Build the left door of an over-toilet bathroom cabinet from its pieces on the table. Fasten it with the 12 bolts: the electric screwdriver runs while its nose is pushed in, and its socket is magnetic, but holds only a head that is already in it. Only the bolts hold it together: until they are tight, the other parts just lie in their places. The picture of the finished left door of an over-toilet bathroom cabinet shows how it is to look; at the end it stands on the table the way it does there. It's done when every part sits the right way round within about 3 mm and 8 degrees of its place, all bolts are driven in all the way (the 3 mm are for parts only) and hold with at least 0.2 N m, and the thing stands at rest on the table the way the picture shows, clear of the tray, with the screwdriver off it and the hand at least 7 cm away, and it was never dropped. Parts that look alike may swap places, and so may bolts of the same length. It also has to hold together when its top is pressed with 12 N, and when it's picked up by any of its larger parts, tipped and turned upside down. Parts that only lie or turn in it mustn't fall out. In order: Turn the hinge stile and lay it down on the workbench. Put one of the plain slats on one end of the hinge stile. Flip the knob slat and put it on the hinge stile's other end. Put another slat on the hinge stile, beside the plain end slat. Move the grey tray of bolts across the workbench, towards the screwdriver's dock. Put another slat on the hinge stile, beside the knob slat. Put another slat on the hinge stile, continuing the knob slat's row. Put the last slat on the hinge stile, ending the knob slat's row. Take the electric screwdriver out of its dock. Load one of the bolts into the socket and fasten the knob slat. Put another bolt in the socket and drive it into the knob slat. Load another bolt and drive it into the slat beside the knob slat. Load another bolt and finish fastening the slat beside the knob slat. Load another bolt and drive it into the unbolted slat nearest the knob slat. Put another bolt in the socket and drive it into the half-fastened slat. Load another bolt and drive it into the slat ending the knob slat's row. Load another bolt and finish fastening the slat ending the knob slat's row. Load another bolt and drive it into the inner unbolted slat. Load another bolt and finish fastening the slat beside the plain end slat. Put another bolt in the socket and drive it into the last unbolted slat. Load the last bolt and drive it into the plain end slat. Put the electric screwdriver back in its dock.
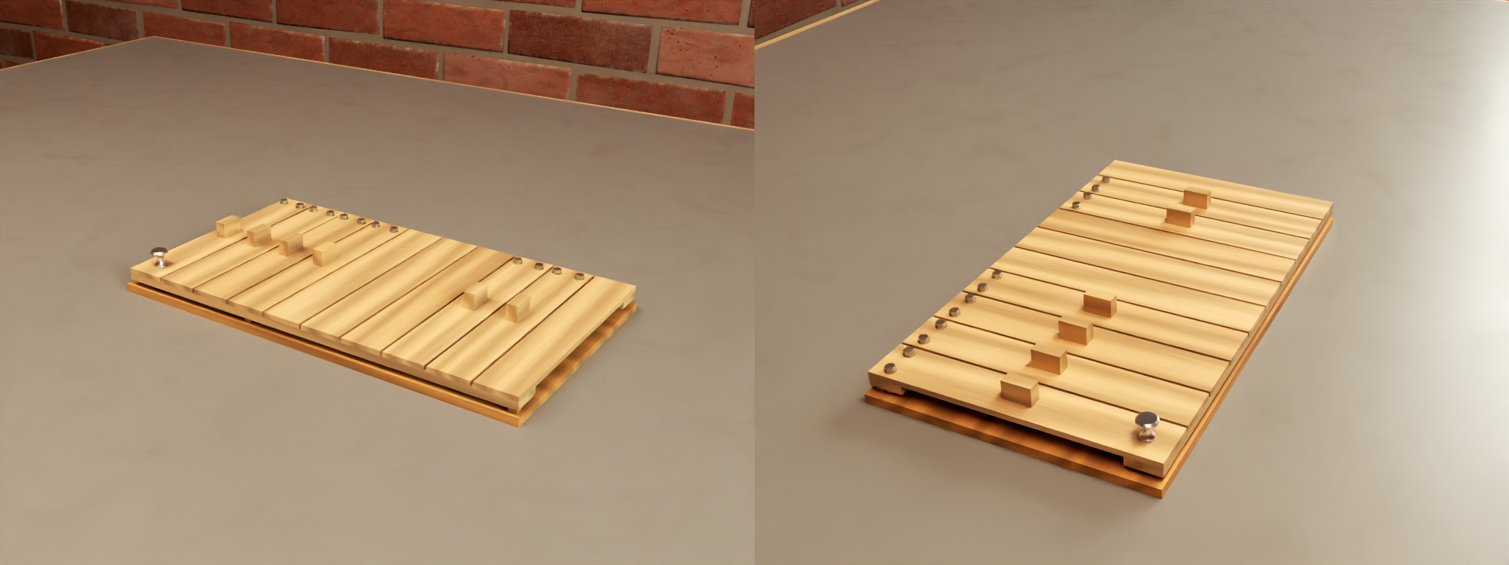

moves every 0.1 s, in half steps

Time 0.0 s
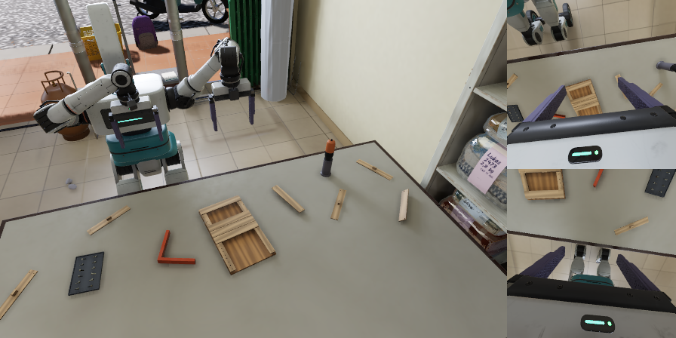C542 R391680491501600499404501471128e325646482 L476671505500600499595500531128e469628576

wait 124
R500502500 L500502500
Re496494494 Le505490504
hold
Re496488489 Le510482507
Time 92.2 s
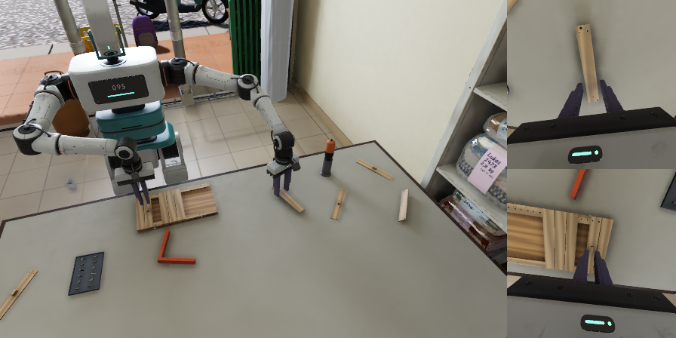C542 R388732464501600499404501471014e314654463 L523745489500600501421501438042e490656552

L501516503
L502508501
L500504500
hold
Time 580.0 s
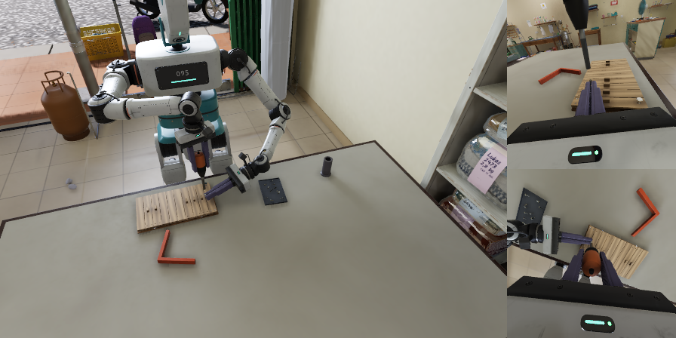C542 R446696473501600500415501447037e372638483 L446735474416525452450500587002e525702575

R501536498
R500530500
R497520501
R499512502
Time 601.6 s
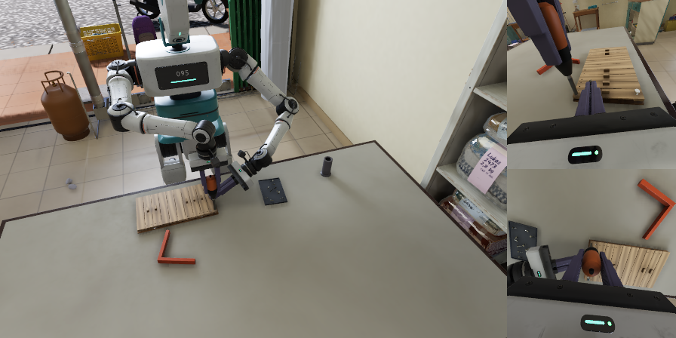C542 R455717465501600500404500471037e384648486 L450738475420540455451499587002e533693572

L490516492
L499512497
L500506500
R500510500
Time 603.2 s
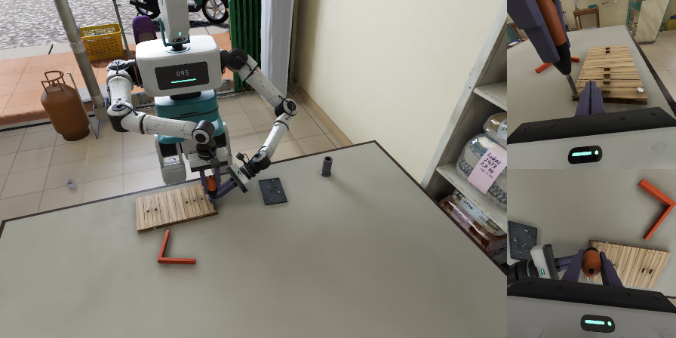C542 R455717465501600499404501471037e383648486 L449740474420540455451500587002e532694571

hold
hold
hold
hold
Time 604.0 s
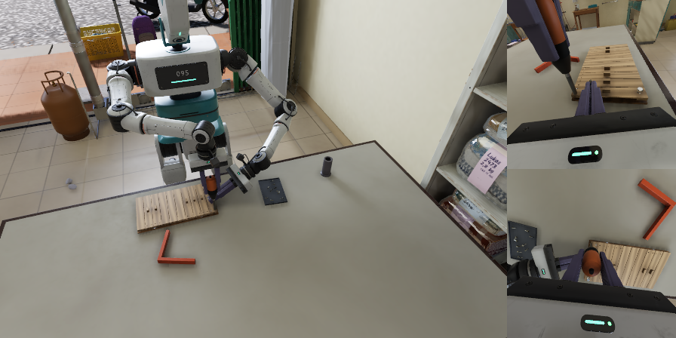C542 R455718465501600499404501471037e383648486 L449741474420540455451499587002e531695571

L500508500
L502506501
hold
hold
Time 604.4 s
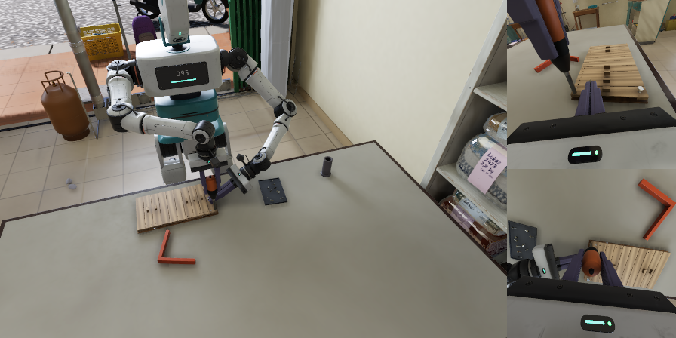C542 R455718465501600499404501471037e383648486 L449741474420540455451500587002e531695571

hold
hold
hold
hold
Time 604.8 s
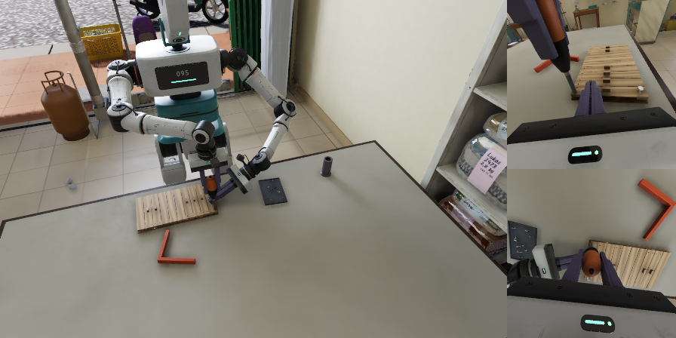C542 R455718465501600499404501471037e383648486 L449741474420540455451500587002e531695571

hold
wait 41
R498506499
R500502500
R500498500
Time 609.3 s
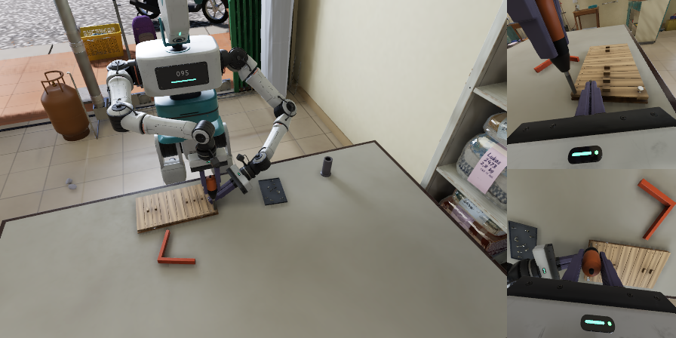C542 R455717465501600500404501471037e383648486 L449741474420540455451500587002e531695571

R500492500
R498484499
R498472499
R500454500
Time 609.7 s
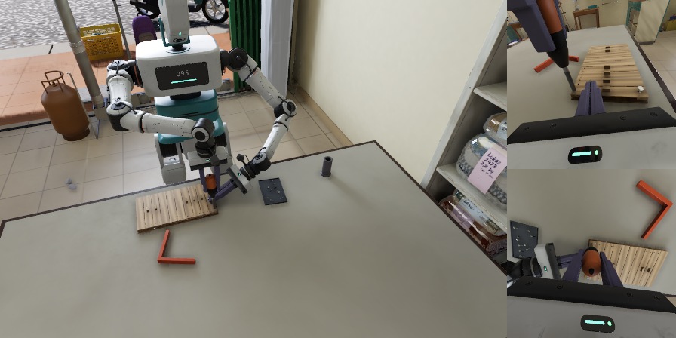C542 R455714464501600500404500471037e383647486 L449741474420540455451499587002e531695571

R502442501500498500500
R494434509500490500500 L500500500500500500500
R483434517500480500500 L500494500
R471446525500474500500 L496486499498500506500
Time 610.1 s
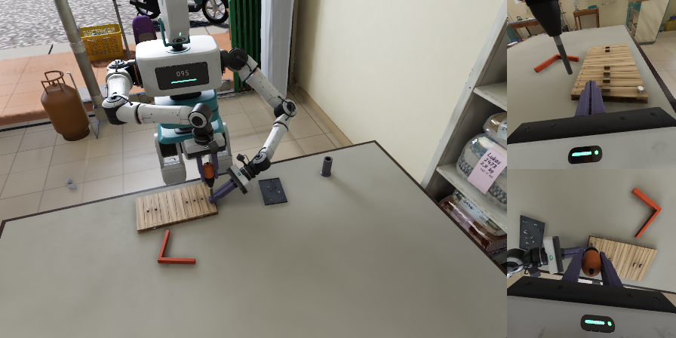C542 R454701466501600499407500464037e381640485 L449741474420540455451499587002e531695571

R462462530500470500500 L491478496493500512500
R465474527502476501500 L489478496491500518500
R477484521502486501500 L486478497489500517500
R487490512502492501500 L491484496493500512500
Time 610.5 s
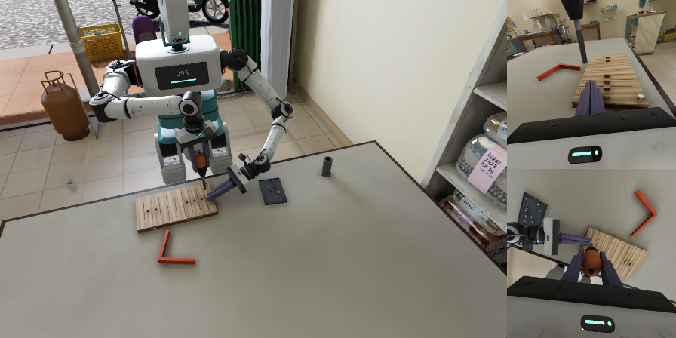C542 R447695472501600500415501448037e373637484 L447736473416528453451499587002e527700574

R493494506 L494490500
R497496503500500500500 L498496499499500502500
hold
hold
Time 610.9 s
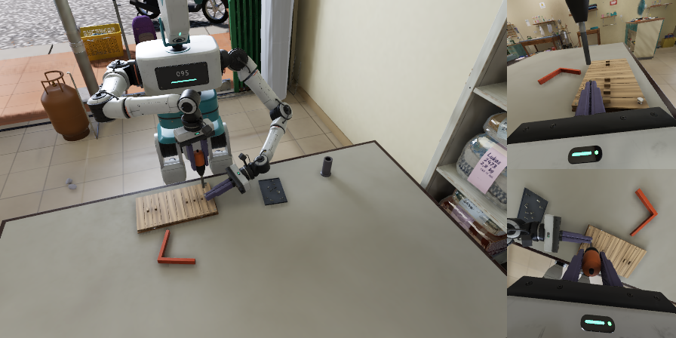C542 R446694473501600500415501447037e372637483 L446735473415525453451499587002e526701574

hold
hold
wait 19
R500506500
R501518498
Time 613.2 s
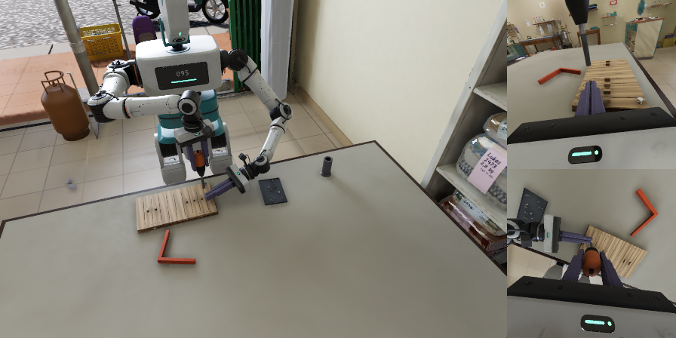C542 R446695473501600500415501447037e372637483 L446735473415525453451499587002e526701574

R501530498
R499538497
R498532499
R500522500
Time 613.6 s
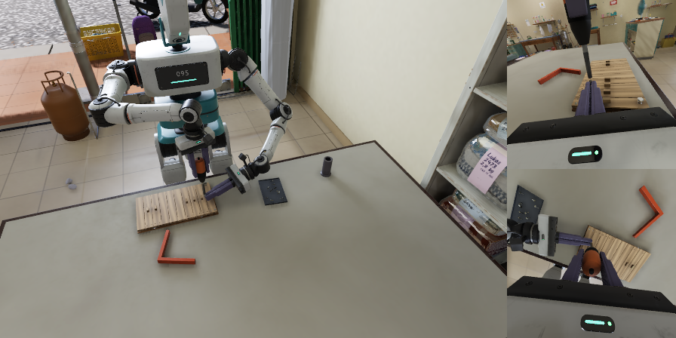C542 R446703472501600500415501447037e372641483 L446735473415525453451499587002e526701574

R502512501
R502506501
L500498500
hold
hold
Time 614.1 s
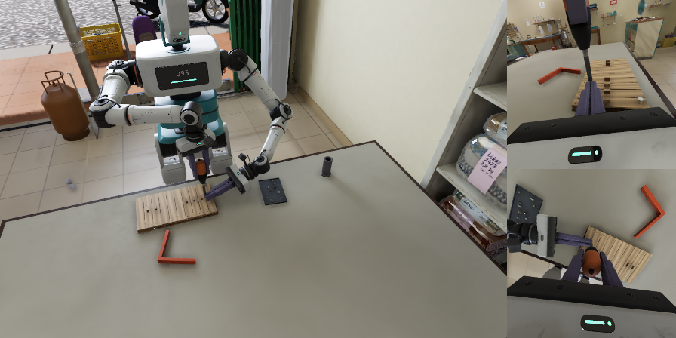C542 R446704472501600500415501447037e372642483 L446735473415525453451499587002e526701574

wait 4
R498502499
R496502499
R499502497
R501502498499504502500
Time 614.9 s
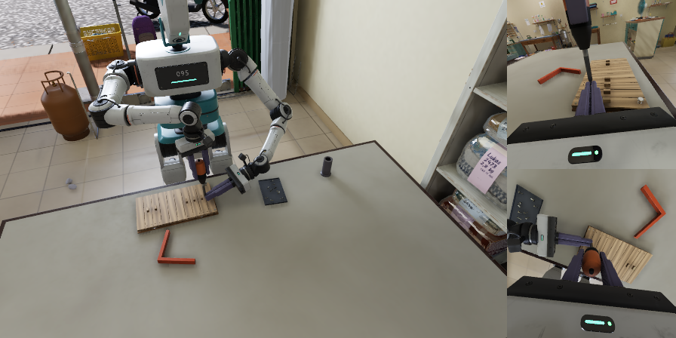C542 R446704472502600500415502447037e371642483 L446735473416526453451499587002e526701574

R502500501497516501500
R502500501497528501500
R501500503500534500500
R499500502500536500500
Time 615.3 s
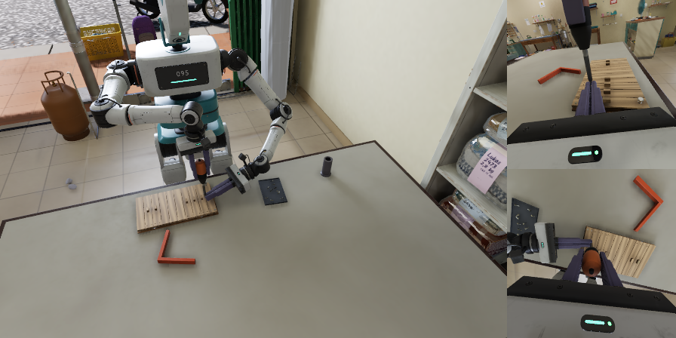C542 R446704472500600500407500463037e372642483 L446735473416526453451499587002e526700574

R497500503498534499500
R496500500500534500500
R496502499502534501500
R499502497500534500500 L502498501
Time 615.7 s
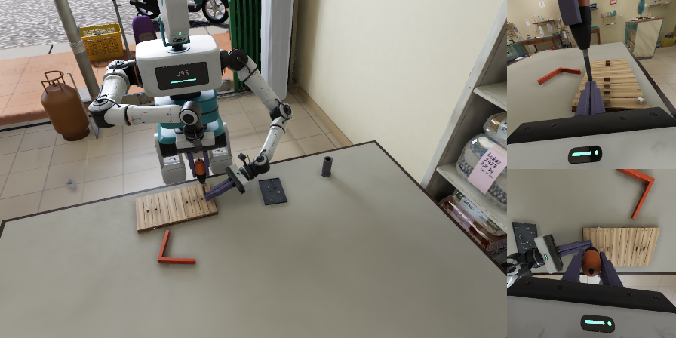C542 R445704472501600500401501489037e371642483 L446735473415526453451499587002e526701574

R500502500499534502500
R500502500499534502500
R500502500499534502500
R500502500500534500500
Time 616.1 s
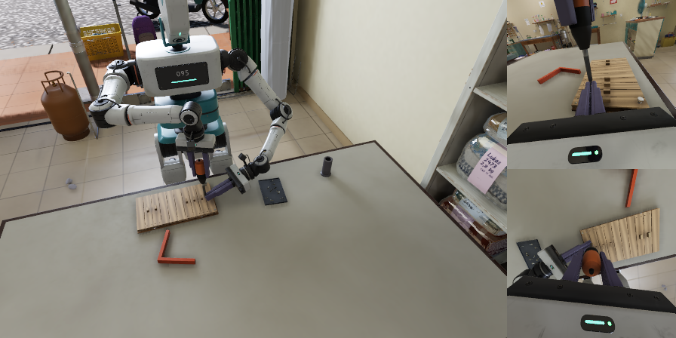C542 R446704472500600500401501515037e371642483 L446736473416526453451499587002e526700574

R499502502500534500500
R499502502499534502500
R499502502499534502500
R500500500500534500500
